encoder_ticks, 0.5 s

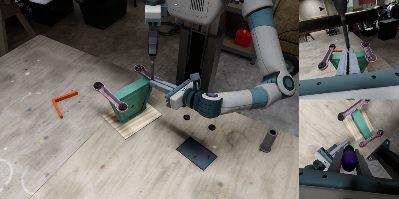R joints 110 8 -89 88 -71 94 -40, 560 66 438, 0 0 -100, -85 -52 0, 33. L joints 43 39 -42 93 -54 72 -72, 562 78 279, -22 -95 -22, -97 22 0, 4. Torso joints 764. Base. Camera 1258 484 976, -61 -37 -70, -53 85 0
3295,2135,1038,3054,1243,3117,1598,33,2535,2488,1570,3107,1437,2869,1232,4,764,0,0,2048

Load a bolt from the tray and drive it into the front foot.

3297,2134,1037,3054,1241,3119,1599,23,2534,2488,1570,3107,1437,2869,1232,12,764,0,0,2048
